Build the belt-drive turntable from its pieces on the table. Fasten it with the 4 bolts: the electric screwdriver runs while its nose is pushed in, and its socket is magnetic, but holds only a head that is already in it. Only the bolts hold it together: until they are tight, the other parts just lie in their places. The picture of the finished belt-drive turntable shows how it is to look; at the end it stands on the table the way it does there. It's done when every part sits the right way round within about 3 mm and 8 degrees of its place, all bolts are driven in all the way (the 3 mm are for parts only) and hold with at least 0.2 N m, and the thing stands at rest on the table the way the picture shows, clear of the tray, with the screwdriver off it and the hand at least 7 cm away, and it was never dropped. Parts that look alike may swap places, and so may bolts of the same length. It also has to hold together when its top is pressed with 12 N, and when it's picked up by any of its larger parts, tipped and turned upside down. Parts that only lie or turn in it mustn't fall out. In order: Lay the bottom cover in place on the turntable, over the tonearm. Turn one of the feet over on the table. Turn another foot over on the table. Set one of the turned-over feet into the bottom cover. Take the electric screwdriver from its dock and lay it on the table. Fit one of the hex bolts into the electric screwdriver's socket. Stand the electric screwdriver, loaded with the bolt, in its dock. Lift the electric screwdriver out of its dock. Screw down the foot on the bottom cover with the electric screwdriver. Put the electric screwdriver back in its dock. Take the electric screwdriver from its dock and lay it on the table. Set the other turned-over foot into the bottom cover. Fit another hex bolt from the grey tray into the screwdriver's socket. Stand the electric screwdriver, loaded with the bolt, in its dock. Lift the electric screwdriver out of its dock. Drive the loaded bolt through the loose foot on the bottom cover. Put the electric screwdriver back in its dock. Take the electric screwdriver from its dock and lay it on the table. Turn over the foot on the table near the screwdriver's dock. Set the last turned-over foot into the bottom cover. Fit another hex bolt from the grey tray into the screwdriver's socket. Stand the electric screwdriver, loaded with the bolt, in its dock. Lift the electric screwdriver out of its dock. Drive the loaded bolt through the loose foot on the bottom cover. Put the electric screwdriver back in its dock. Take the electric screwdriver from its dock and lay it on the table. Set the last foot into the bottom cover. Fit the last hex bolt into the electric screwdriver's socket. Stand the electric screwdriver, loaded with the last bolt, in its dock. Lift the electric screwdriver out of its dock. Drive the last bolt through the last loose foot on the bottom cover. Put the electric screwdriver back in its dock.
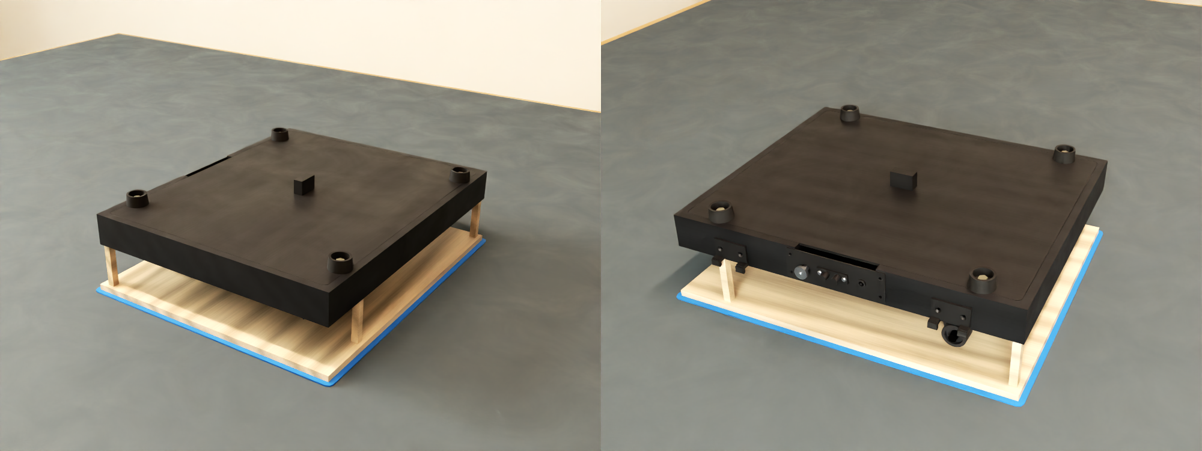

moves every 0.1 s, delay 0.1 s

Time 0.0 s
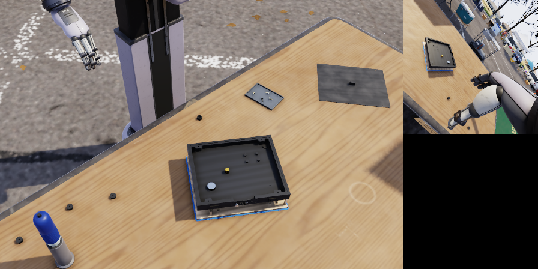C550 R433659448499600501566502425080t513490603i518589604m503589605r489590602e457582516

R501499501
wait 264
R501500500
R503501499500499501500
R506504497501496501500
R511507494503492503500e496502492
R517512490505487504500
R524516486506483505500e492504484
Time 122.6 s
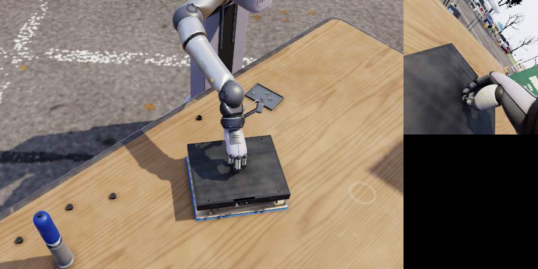C550 R529734421498600494513495401000t513535603i519545604m505547604r492536547e494681514

R502501500m500496498
R499503500501500500500
R497504499
R496504500
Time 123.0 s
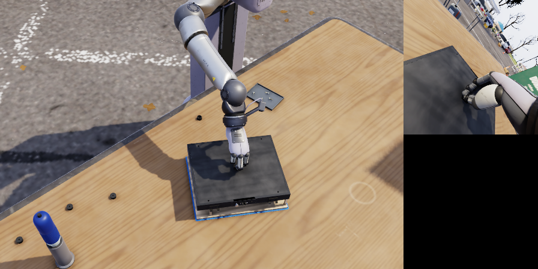C550 R530733421498600495513495401000t513539602i519542603m505548604r492536547e494680513

R496505501501500500500
R496505501501500500500i499498499m500494498
hold
R497505498502500500500
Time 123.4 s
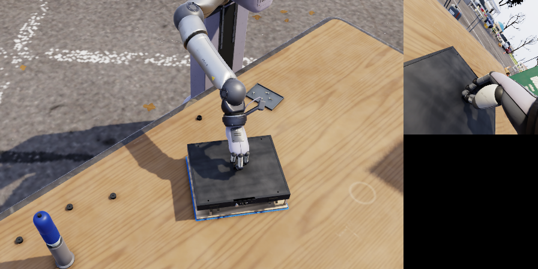C550 R530733422500600496514496401000t512541601i519541603m504550604r492536547e494680514

R497506496
hold
hold
R497507499501501500500
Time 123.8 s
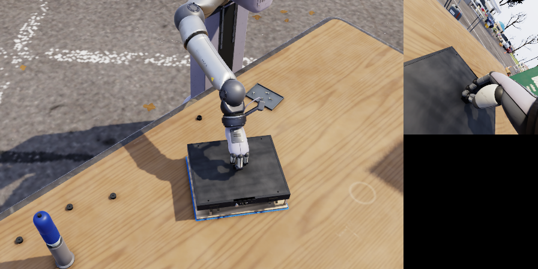C550 R530733421500600497514497401000t513543600i519541603m505547604r492536547e495680513

hold
hold
hold
hold
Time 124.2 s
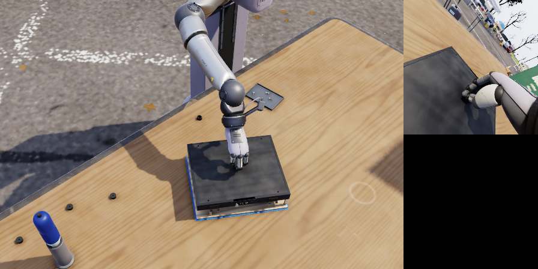C550 R530733421501600497513497401000t513544600i519541603m505546603r492536547e495680513

hold
hold
hold
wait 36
Rt501497501i500500501m500499500
